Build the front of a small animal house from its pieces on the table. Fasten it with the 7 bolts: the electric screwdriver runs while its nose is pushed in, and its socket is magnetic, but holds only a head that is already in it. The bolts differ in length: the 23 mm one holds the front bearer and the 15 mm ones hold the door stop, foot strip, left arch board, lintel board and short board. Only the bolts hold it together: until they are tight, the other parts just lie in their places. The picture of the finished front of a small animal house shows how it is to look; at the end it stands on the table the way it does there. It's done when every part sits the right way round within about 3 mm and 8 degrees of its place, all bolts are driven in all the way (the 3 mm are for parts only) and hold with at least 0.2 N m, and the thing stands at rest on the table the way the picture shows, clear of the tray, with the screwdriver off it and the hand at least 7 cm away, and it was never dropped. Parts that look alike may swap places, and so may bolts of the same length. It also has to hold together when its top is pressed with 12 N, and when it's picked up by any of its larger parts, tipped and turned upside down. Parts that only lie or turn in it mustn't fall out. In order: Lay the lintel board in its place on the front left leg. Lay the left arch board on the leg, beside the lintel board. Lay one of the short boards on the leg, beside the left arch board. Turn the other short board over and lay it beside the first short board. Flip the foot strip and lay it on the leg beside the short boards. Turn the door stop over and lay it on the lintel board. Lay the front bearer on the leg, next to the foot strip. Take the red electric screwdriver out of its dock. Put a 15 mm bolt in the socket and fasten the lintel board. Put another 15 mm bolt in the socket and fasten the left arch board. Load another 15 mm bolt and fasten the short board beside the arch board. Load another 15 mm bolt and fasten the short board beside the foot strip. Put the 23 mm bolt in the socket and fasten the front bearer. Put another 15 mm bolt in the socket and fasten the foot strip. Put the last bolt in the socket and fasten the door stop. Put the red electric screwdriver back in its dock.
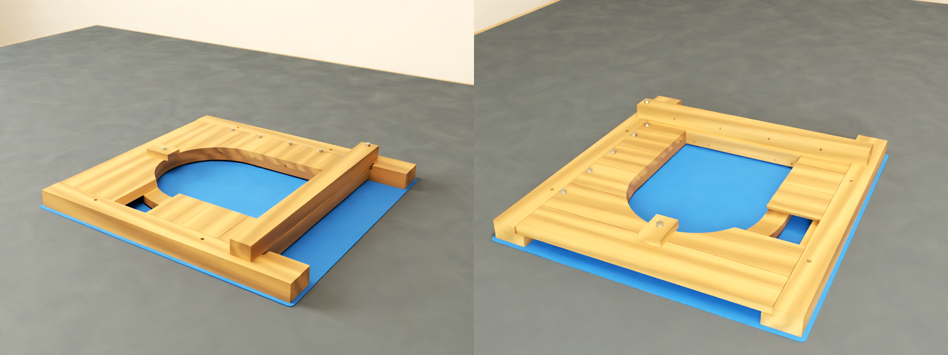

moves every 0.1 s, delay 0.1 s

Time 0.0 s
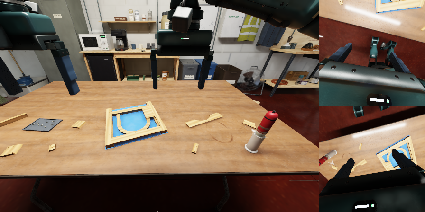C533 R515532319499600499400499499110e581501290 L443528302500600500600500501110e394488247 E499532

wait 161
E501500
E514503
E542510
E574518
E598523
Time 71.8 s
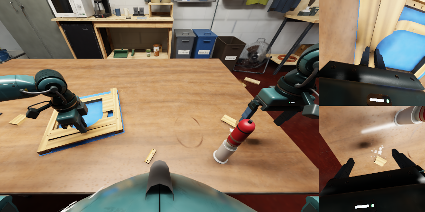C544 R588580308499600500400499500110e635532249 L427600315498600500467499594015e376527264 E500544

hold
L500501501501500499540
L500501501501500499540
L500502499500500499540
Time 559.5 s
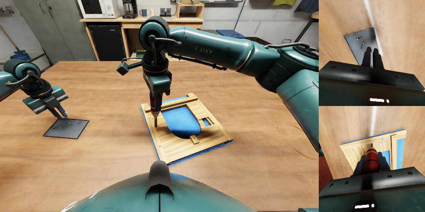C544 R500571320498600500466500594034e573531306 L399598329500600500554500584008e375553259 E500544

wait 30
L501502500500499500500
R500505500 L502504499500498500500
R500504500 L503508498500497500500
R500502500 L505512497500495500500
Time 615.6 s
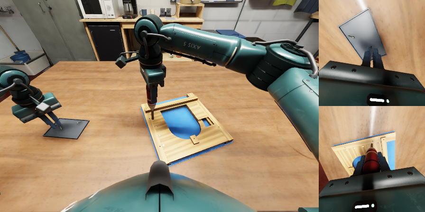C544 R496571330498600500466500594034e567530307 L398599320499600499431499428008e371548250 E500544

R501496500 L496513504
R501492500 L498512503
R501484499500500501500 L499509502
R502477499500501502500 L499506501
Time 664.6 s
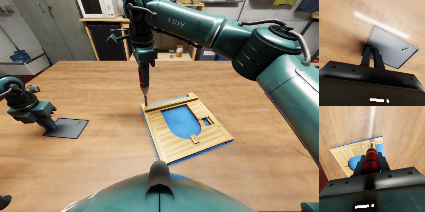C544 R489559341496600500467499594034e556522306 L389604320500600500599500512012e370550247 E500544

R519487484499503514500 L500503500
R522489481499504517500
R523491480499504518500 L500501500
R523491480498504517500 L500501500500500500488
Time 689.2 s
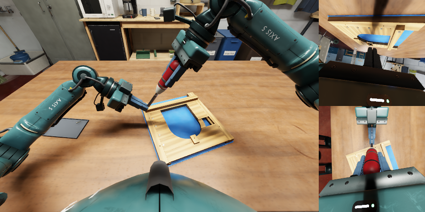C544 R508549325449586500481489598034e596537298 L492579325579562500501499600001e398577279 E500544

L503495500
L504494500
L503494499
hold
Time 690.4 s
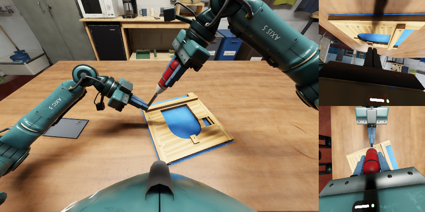C544 R508549325449586500481489598034e596537298 L492579325579562500501499600001e399577279 E500544

hold
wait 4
Le495492500
hold
hold
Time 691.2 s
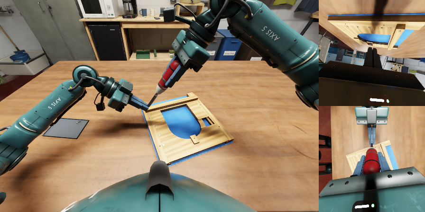C544 R508549325449586500481489598034e596538298 L492579325579562500501499600001e398576279 E500544

hold
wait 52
L501500500500500500515
L501500500500500500505
L500500500500500500506
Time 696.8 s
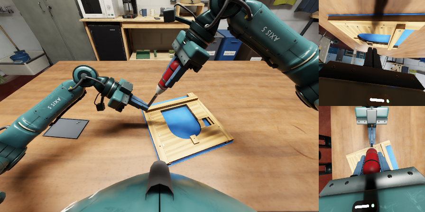C544 R508550325449586500481489598034e597538298 L492579325579562500501499600003e397575279 E500544

hold
hold
hold
L499499500
R501497500 L498497500
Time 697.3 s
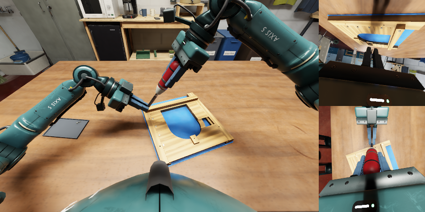C544 R508550325449586500481489598034e596538298 L492579325579562500501499600008e397575279 E500544

R501496501500500499500 L494496500499499500500
R500496503501499497500 L489494500497497501500
R496498505501498494500 L485495500493494502500
R491502508501498490500 L482496501488490504500
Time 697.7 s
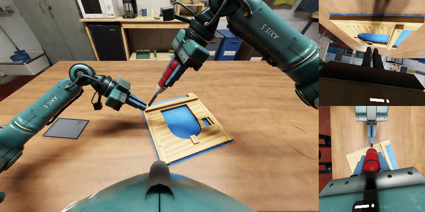C544 R508549326451587500480489597034e595536299 L489578325578562500499502600008e396574279 E500544

R487506510501497486500 L481499501484487505500
R484508512501497485500 L481503501481484506500
R482510512501497484500 L481505501480481506500
R482511512501496484500 L481505502479480507500
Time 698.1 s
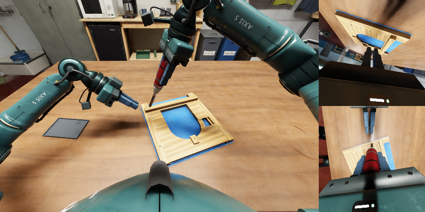C544 R503551330469595499474493596034e583530304 L481577325574568500479523595008e392570277 E500544

R483512512501496485500e461482504 L482506501480479507500
R486512512501497487500 L481506501480479507500
R489510510501498489500e471489500 L481505501481479507500
R492509506501498493500 L481505502481478507500
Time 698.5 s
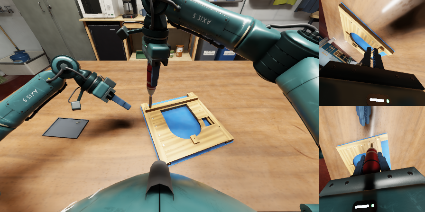C544 R496557335491600499468499595034e566524306 L473579326566575500448545573008e388566276 E500544

R496507503501499497500 L482505502482477507500
R499505502500500499500 L482505502483477507500
R500502501 L482505502483477507500
L481505502484476507500
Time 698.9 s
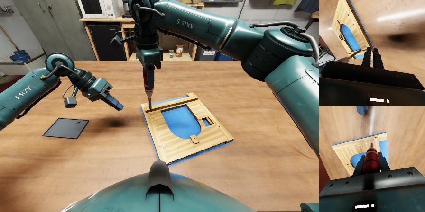C544 R493561337499600499466500594034e560523306 L465582327558582500424554536008e386563274 E500544

L481505502485475507500
R500499499 L482505500485475507500
L482504501486475507500
L481504501486475507500
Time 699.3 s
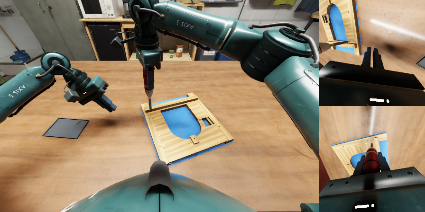C544 R493561337499600499466500594034e560523306 L457584328549587500413549492008e384560273 E500544

L482505501487475507500
L482505502488474507500
L481504502489473507500
L481504501489473507500
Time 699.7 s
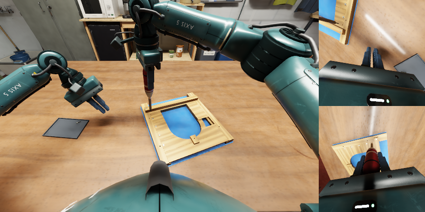C544 R493561337499600499466500594034e560523306 L449586329540592500420534451008e382558272 E500544

L482504501490473507500
L482504502491473507500
L482504502491473507500
L482505501492472507500
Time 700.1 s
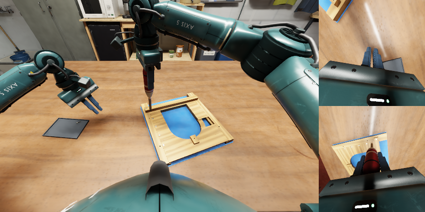C544 R493561337499600499466500594034e560523306 L440588330530596500445517418008e381556271 E500544

L481505501493472507500
L481505501494472507500
L481505501494472507500
L481504501495472507500
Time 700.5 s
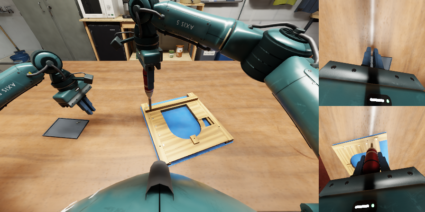C544 R493561337499600499466500594034e560523306 L432590330520598500483503402008e380554270 E500544

L481504501496472506500
L481504502497471507500
L481505502497472507500
L483506502498473506500
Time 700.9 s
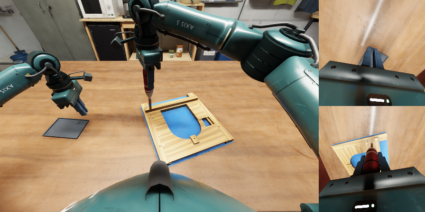C544 R493561337499600499466500594034e560523306 L424592331509600500526497403008e379554269 E500544

L485507501499476506500
L489508500499483505500
L493509500500489503500
L496508501500494501500
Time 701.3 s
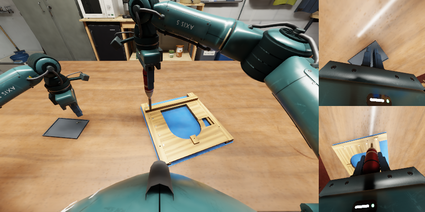C544 R493561337499600499466500594034e560523306 L417595332501600500558499418008e379554268 E500544

L498505500
L500502500
hold
hold
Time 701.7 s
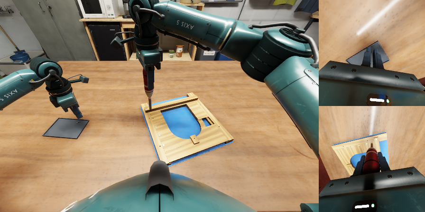C544 R493561337499600499466500594034e560523306 L416598332500600499562500422008e379555267 E500544

L500500500
hold
hold
L500500500
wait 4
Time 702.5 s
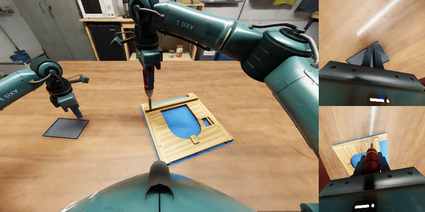C544 R493561337499600499466500594034e560523306 L416598332500600500562500421008e379555267 E500544

hold
hold
hold
hold
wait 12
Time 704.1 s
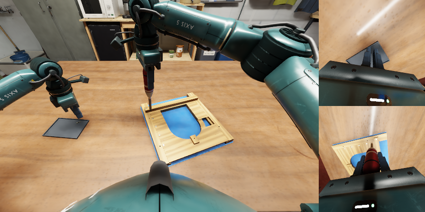C544 R493561337499600499466500594034e560523306 L416598332500600500562500421008e379555267 E500544

hold
hold
hold
hold
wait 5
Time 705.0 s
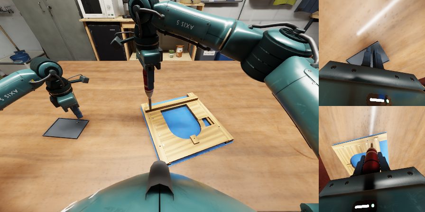C544 R493561337499600499466500594034e560523306 L416598332500600500562500421008e379555267 E500544

hold
hold
hold
hold
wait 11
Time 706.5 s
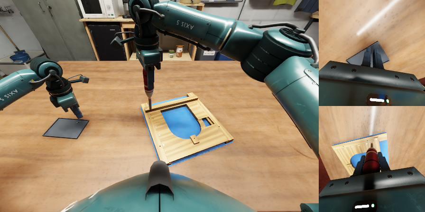C544 R493561337499600499466500594034e560523306 L416598332500600500562500421008e379555267 E500544

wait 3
R500500500
R500501500
R500504500
R501507500
R501507500
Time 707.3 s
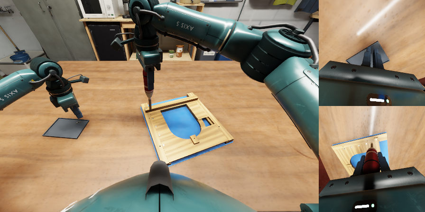C544 R493562337499600499466500594034e560524306 L416598332500600500562500421008e379555267 E500544

R500506500
R500505500
R500503500
R500502500
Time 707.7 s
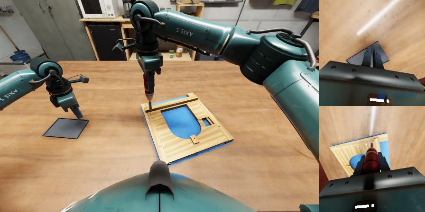C544 R494565337499600499466500594034e561525307 L416598332500600500562500421008e379555267 E500544

R500501500
R500501500
hold
R500500500
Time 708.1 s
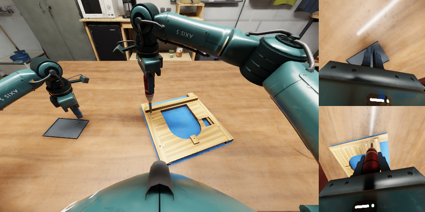C544 R494566337499600499466500594034e561526307 L416598332500600500562500421008e379555267 E500544

hold
hold
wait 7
R500502500
R500505500
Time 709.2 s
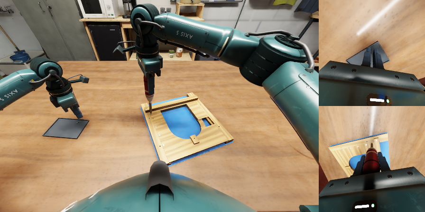C544 R493567338499600499466500594034e561526307 L416598332500600500562500421008e379555267 E500544

R500506500
R500506500
R500507500
R500506500
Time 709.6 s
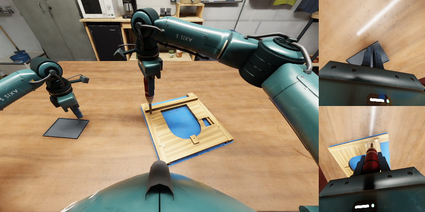C544 R493569338499600499466500594034e561527307 L416598332500600500562500421008e379555268 E500544

hold
R500506500
hold
R500506500
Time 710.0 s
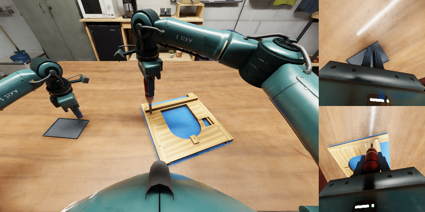C544 R493569338499600499466500594034e561527307 L416598332500600500562500421008e379555268 E500544

hold
R500506500
R500507501
hold
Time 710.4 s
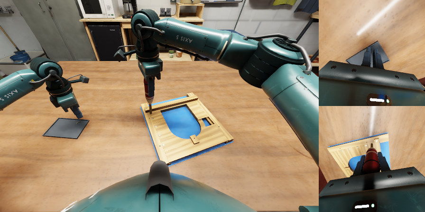C544 R493569338498600499466500594034e561528307 L416598332500600500562500421008e379555268 E500544

hold
hold
hold
hold
